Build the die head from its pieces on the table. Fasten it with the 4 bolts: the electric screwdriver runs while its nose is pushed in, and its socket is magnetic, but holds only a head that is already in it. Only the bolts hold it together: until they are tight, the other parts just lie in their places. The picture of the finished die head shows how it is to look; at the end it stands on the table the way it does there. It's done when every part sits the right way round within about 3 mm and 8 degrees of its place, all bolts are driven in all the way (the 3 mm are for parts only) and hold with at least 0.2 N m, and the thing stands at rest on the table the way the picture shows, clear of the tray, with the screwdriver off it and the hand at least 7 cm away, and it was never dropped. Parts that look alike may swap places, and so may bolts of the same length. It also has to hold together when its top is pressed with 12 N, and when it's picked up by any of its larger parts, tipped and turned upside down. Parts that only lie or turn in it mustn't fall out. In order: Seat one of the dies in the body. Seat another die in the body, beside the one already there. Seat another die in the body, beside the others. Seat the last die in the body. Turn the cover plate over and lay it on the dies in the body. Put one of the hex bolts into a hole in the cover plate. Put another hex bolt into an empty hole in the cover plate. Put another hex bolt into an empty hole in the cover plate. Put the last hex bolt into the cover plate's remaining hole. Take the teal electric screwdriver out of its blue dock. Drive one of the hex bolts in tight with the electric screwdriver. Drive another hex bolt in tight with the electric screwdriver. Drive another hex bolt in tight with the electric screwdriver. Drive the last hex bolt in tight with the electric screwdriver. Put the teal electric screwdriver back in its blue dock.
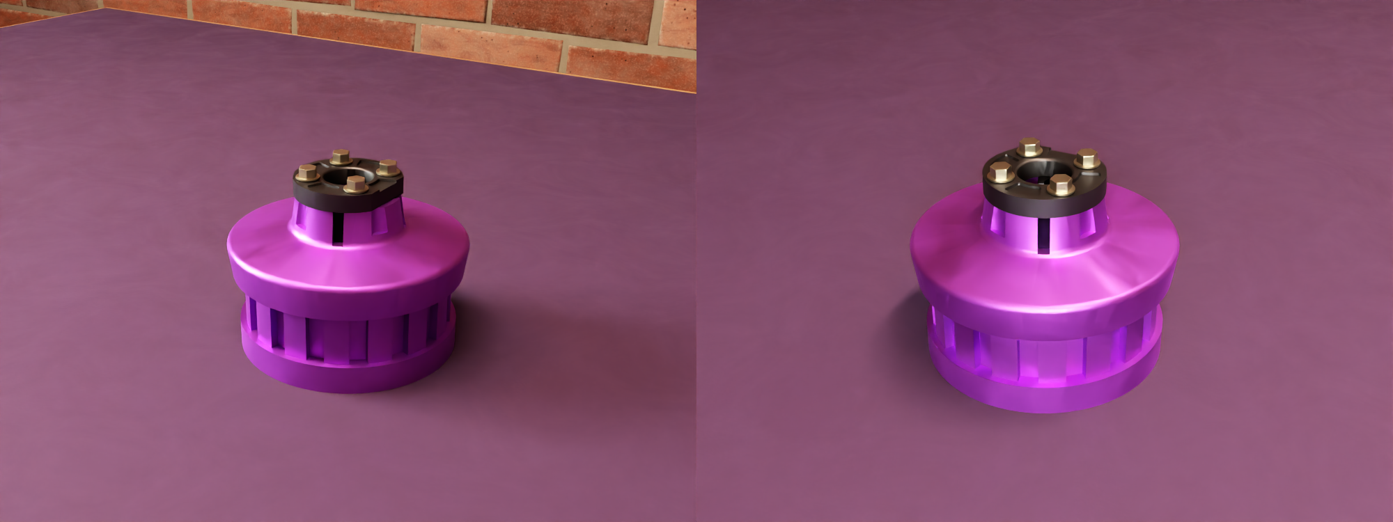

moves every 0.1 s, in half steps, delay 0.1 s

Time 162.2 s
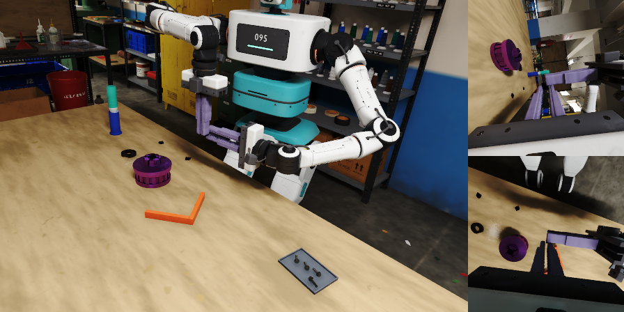C527 R484604483501600500581500442006e442532545 L487605488418500557499400499016e612594478

R500500500500500500493
hold
hold
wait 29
L500500500500498500515
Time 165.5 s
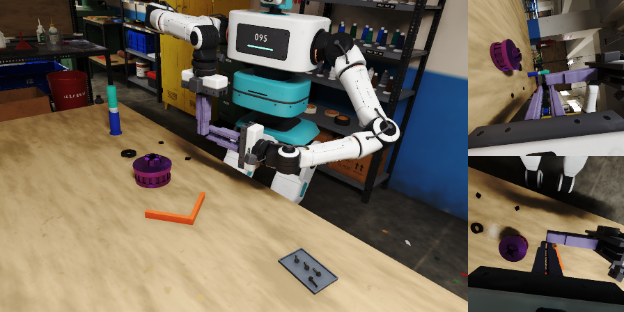C527 R484604483501600500581500442003e442532545 L487605488418500557499400499016e612594478

L500500500500498500512
L502500499500500500500
hold
hold
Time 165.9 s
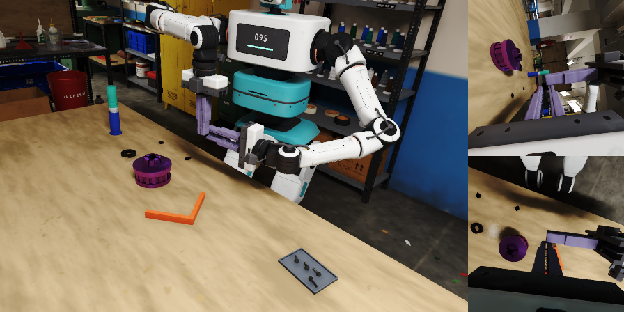C527 R484604483501600501581500442003e442532545 L487605488418500557499400499026e612594478

hold
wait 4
L505500496
L515500490
L525500481500500500505
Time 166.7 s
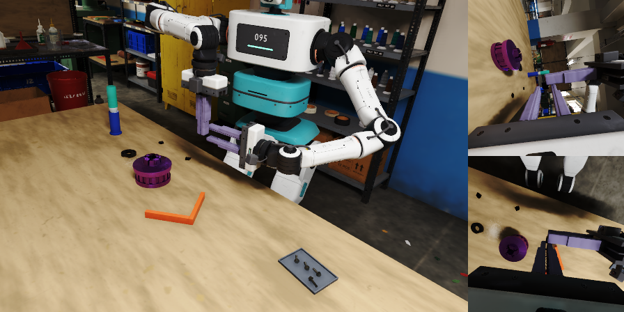C527 R484604483501600500581500442003e442532545 L488605487418500557499400499028e612594478

L532500477
R492502501500506500500 L530500477
R473508502500520500500 L521500483
R450514505500534500500 L514500488497502497496
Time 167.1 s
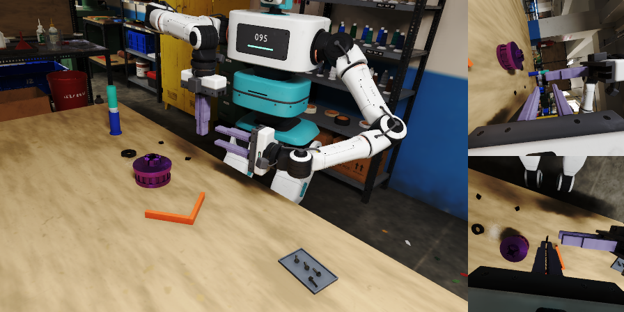C527 R481604483500600500577500436003e441532546 L495605482418500557499400499033e616592478

R431520506500548500500e472502526 L512500493490504496500
R419522509500558500500 L515500494484504491500
R413522509500564500500 L519502493477506486507
R409524509500566500500 L522500491472508483500
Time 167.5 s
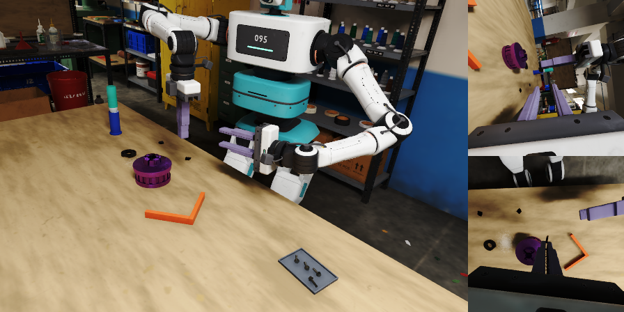C527 R466608484501600500549500413003e435533551 L498605480419510558494401508030e618589476

R408528507500568500500 L524500490471508481500
R412526505500566500500 L526502490471510481500
R417524503501560502500 L526502490469510482500
R434524503501548502500 L527502487469508482500
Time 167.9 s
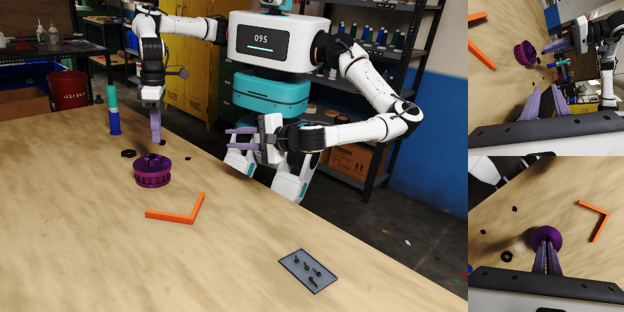C527 R444615486501600500494500400003e428537558 L504605478427537558481408534030e621577471

R458526502498530501500 L529500486471508481500
R477526501498516501500 L528500484471510481500
R489526500 L528500484469510482500
R495520498501502502500 L528500484469510482500
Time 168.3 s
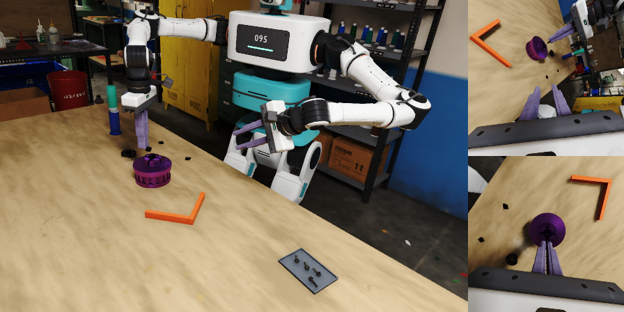C527 R438621486501600500479500402003e427540559 L511605474438559551472422556030e622570469

R499508498 L528500484468510480500
L527500483468508480500
L527498483471508481500
R500500500 L526496485474508483500
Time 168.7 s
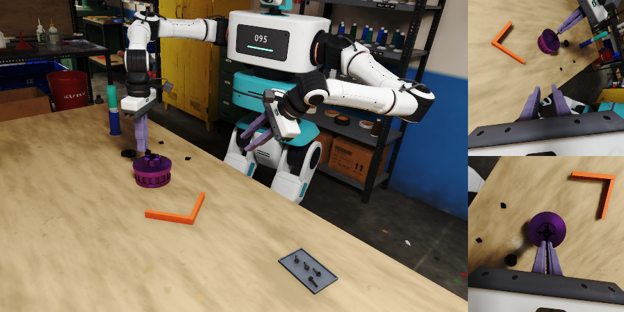C527 R438622486500600500478500402003e428541559 L517605470451578538466443574030e621564466

L523496487474508484500
L519498488478506487500
L514498492486504491500
L509498496491504495500
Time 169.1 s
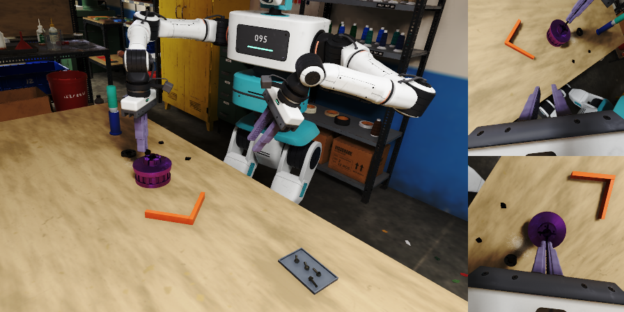C527 R438622486500600500478500402003e427541559 L521604468460588527464458583030e620561465

hold
hold
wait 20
R500502500
R501504502
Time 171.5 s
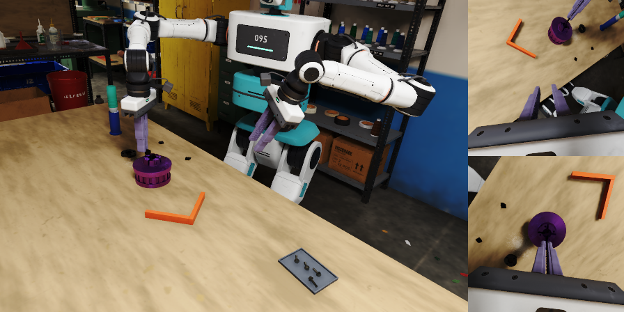C527 R438622486500600500478500402003e427541559 L522604467462589526465460585030e619561465

R501504502
R498506501
R500506500
R500506500
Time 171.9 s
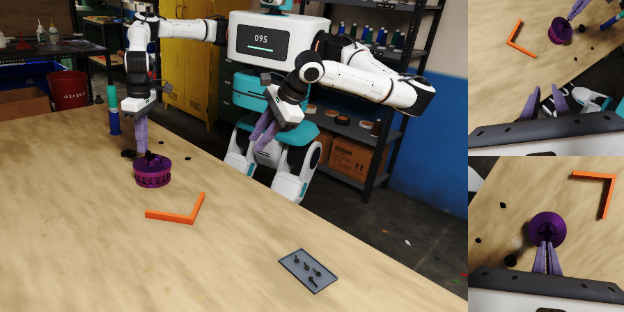C527 R438623486500600500478500402003e427541559 L522604467462589526465460585030e619561465

R500506500
R500506500
hold
hold
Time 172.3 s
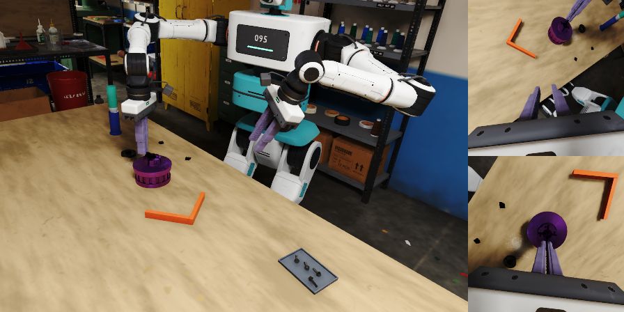C527 R438624486500600500478500402003e427542559 L522604467462589526465460585030e619561465

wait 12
R498502501
R494506502
R490506502
R490506502
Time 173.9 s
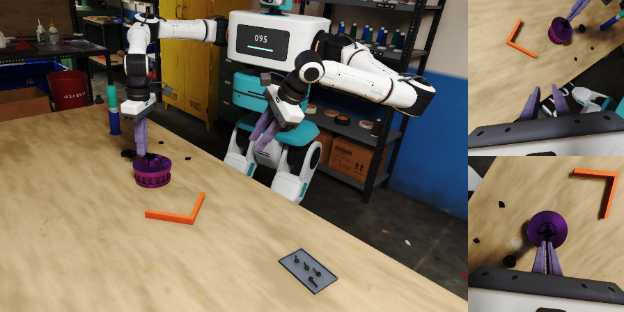C527 R437625487500600500478500402003e427543559 L522604467462589526465460585030e619561465

R493506503
R495506504
R497506503
R499508503
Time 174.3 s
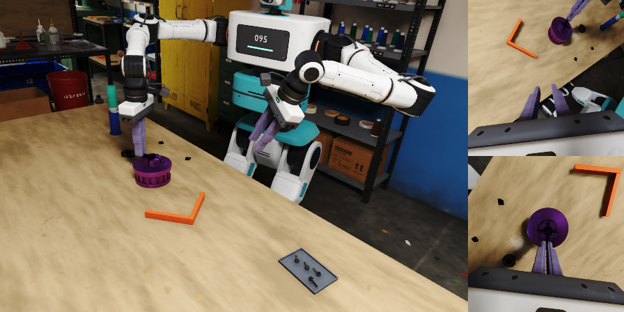C527 R435626487500600499478500402003e427543560 L522604467462589526465460585030e619561465

R501508502
R501508502
hold
R501504502
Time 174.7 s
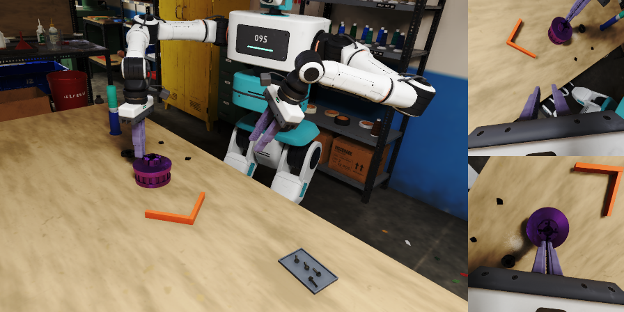C527 R435628487500600500478500402003e427544560 L522604467462589526465460585030e619561465

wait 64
R501502502500500500515
R501502502500500500508
hold
hold
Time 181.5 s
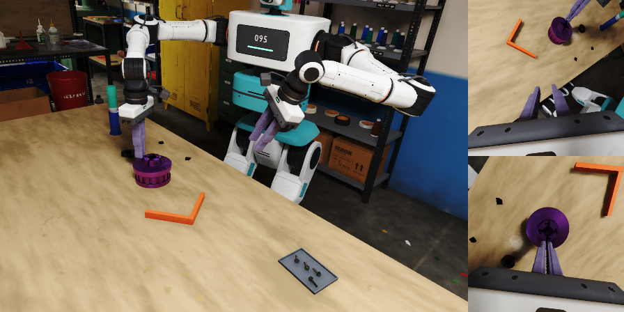C527 R435628487500600499478499402003e427544560 L522604467462589526465460585030e619561465

hold
hold
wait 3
R500498500
R500498500500500500505
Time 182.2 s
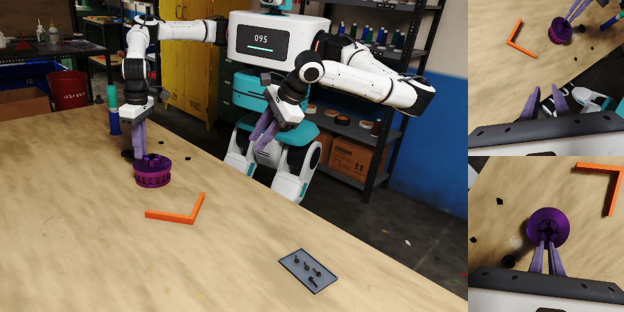C527 R435628487500600500478500402011e427544560 L522604467462589526465460585030e619561465

R500498500
R500494500500500500514
R499490498
R500486500500502500506
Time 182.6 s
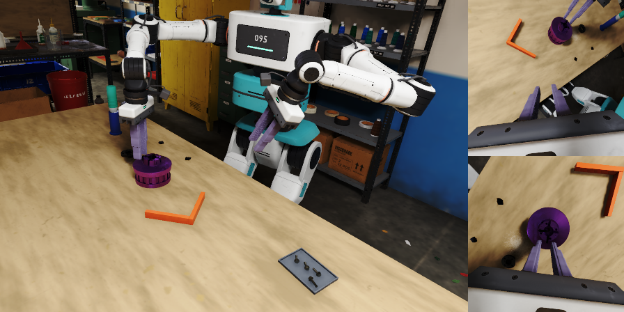C527 R435627487500600500478500402025e427544560 L522604467462589526465460585030e619561465

R500484500500508500500e502484499
R502480499501520497509 Le500496500
R507470497501536497500
R510460498502548499511
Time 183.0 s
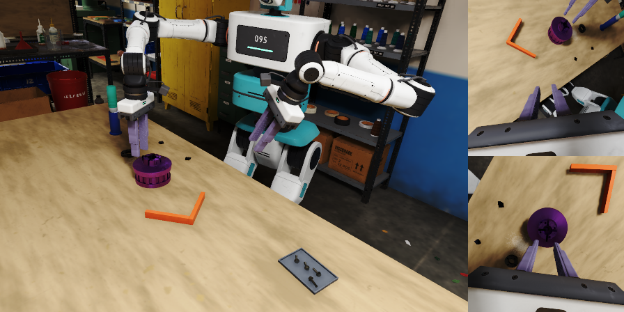C527 R436623487501600500467501406040e427539560 L522603467462589526465460585030e619560465

R511456500502554499500
R512454497501560497510
R517466495501564497500
R529488491501564497500
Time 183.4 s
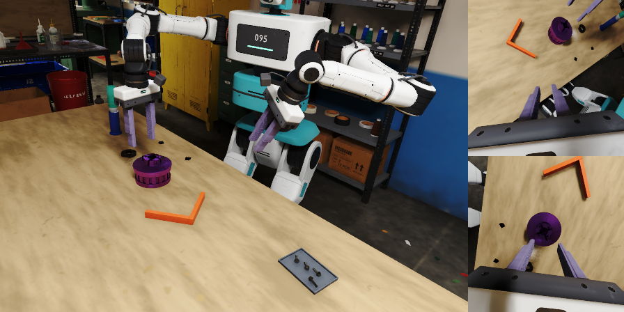C527 R438614487502600500435502424061e428535560 L522604467462589526465460585030e619560465

R529512491501564497500
R519534493503564497504
R511544496503560497500
R507542497502552499500
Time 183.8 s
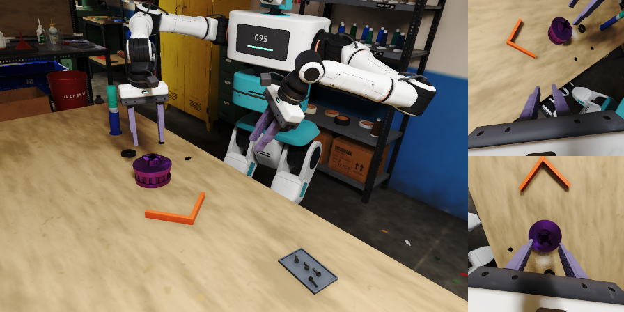C527 R444617485504600500405504470065e429537557 L522604467462589526465460585030e619560465

R506534498500540500500
R506524498500528500500
R502514499500516500500
hold
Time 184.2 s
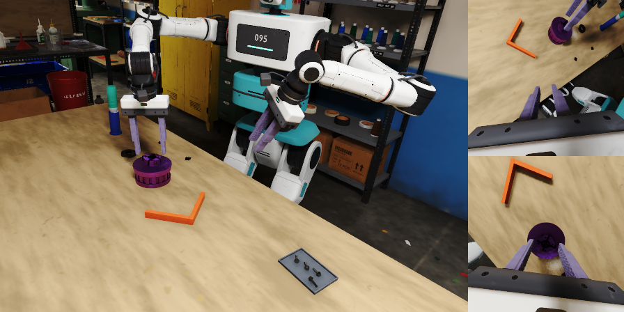C527 R445623484505600500400505497065e430539556 L522604467462589526465460585030e619560465

R500500500
R500500500500500500500
hold
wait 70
R502504499
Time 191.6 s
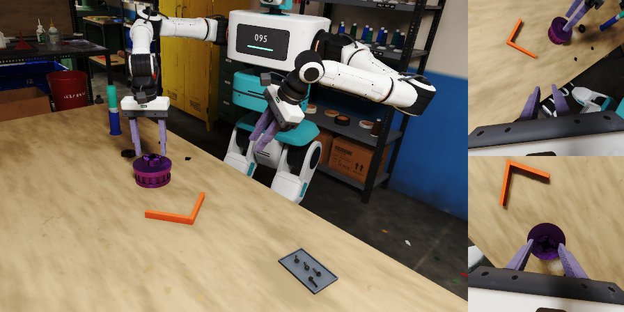C527 R445624484505600500400505499065e430539556 L522604467462589526465460585030e619560465

R502508499
R500510500
R500508500
R500508500
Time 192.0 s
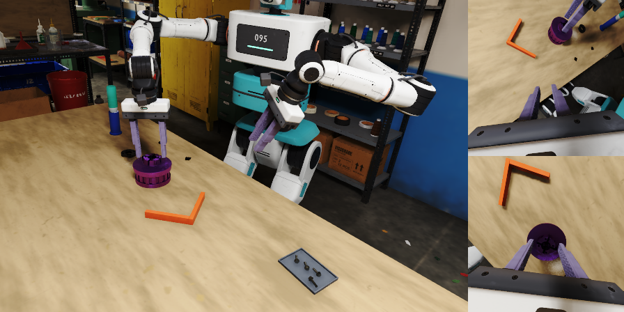C527 R445626484505600500400505499065e430540556 L522604467462589526465460585030e619560465

R500508500
R502504499
R504502499
R504500500
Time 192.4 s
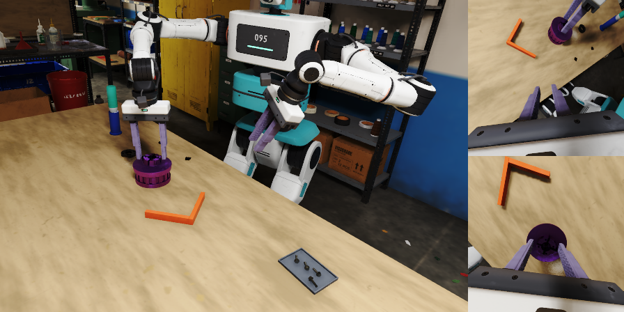C527 R446627484505600500400505499065e430541555 L522604467462589526465460585030e619560465

R504500500
hold
R502498499
R500496500
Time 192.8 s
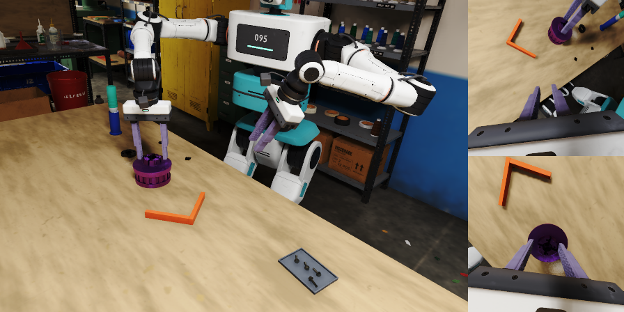C527 R446627484505600500400505499065e430541555 L522604467462589526465460585030e619560465

R501492502
R503492501
R504494499
R507496497
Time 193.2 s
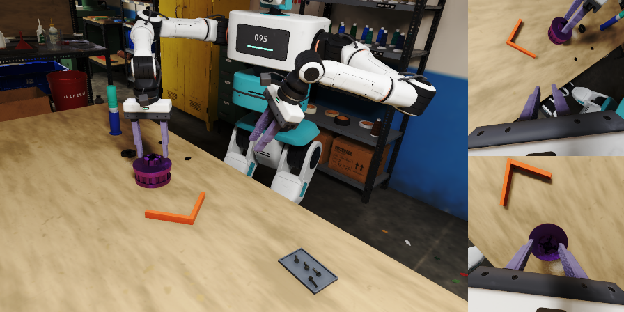C527 R447625484505600500400505499065e430540555 L522604468462589526465460585030e619560465

R508500499
R506504500
hold
R499504498
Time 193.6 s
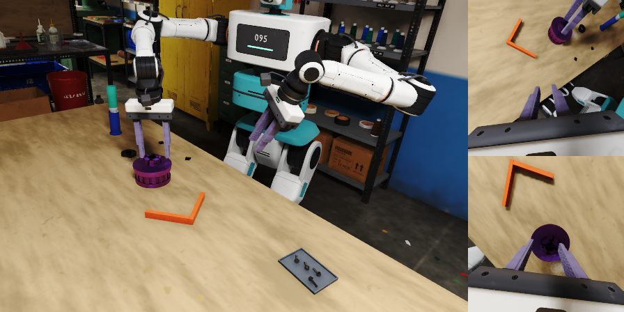C527 R448626484505600500400505499065e430540555 L522604467462589526465460585030e619560465

R499504498
R502502499
R504500500
R504500500
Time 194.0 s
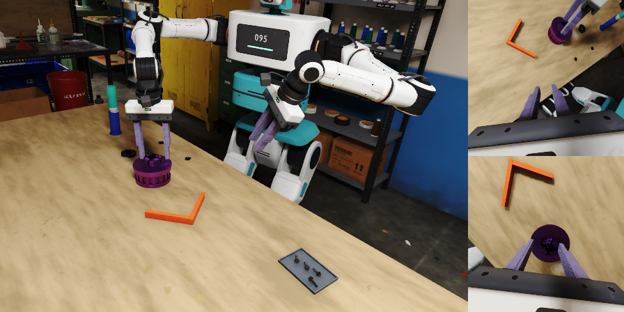C527 R448626484505600500400505499065e431540555 L522604467462589526465460585030e619560465

R504500499
R504500499
R504500499
R504500499
